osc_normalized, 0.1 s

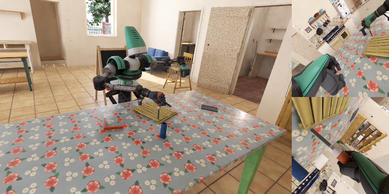R 712 -275 943, 94 -33 -9, 31 93 -18, 0, tips 33 78 95, 29 110 121, 5 34 71, -9 30 68, -21 28 66. L 551 240 1008, 22 -14 -97, -79 55 -26, 3, tips 18 -34 107, 18 -60 108, 6 -43 74, -10 -40 66, -21 -39 59. Base. Camera 1310 -1151 1424, -61 69 -38, 73 68 6

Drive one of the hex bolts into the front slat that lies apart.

[0.000, 0.000, 0.000, 0.000, 0.000, 0.000, 1.00, 0.000, 0.000, 0.000, 0.000, 0.000, 0.000, 0.000, 0.000, 0.000, 0.000, 0.000, 0.000, 0.000, 0.000, 0.000, 0.000, 0.000, 0.000, 0.000, 0.000, 0.000, 0.94, 0.000, 0.000, 0.000, 0.000, 0.000, 0.000, 0.000, 0.000, 0.000, 0.000, 0.000, 0.000, 0.000, 0.000, 0.000, 0.000, 0.000, 0.000]
